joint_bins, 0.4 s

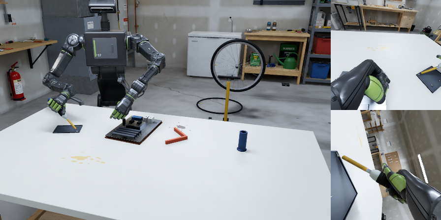R joints 29 30 -47 94 -32 -59 39, 613 -244 860, 55 -54 -64, 83 29 47, 0, tips 65 96 78, 21 30 71, 5 29 61, -11 28 56, -27 37 70. L joints 74 30 -95 58 119 -31 13, 638 95 857, -17 -61 -77, -98 15 10, 0, tips 21 -44 80, 17 -47 124, 6 -44 74, -10 -40 66, -22 -38 60. Torso joints 425. Base. Camera 2142 323 1476, -93 4 -36, 4 100 0

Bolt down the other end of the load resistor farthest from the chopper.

101 132 149 111 89 180 204 1 128 128 128 128 128 128 128 128 128 128 128 128 128 128 128 128 128 128 128 128 128 128 0 128 128 128 128 128 128 128 128 128 128 128 128 128 128 128 128 128 128 128
